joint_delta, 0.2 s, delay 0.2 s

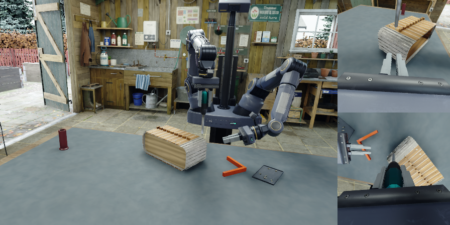R joints -30 40 -19 69 -7 76 -4, 554 -103 314, 4 2 -100, 33 -94 0, 31. L joints 8 59 2 89 68 55 36, 543 8 146, 12 -94 -32, -99 -13 -1, 10. Torso joints 532. Base. Camera 1608 -47 567, -94 -20 -28, -21 98 3

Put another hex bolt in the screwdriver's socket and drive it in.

R577412492592487418397469 L357505351345211606680500 B500500500
